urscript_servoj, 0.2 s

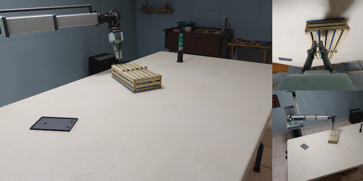R joints -64 92 207 207 -20 -93 95, 493 752 122, 29 -17 -94, 52 85 0, 6. Torso joints 580. Base. Camera 1403 -390 449, -53 77 -35, 82 57 -1
servoj([-1.1222, 1.6015, 0.207, 0.207, -0.3437, -1.6306, 1.6532])
rq_move(239)
set_torso([0.580])
set_base([0.000, 0.000, 0.0000])

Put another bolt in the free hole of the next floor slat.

servoj([-1.1617, 1.5808, 0.218, 0.218, -0.4131, -1.6169, 1.6713])
rq_move(254)
